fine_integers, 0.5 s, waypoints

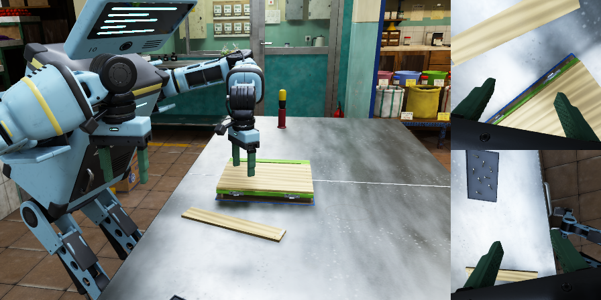R 400 -298 265, 0 0 -100, -96 -27 0, 66. L 488 109 141, 0 -1 -100, -77 64 -1, 83. Base. Camera 885 -832 563, -41 85 -34, 90 43 -3
40009,-29785,26454,25022,-18961,-33,6556,48811,10940,14128,13393,-28372,189,8257,0,0,0

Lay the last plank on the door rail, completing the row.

40034,-29784,26626,25044,-18977,-10,6556,49161,3886,12201,3284,-31291,51,7949,-2,-12,3
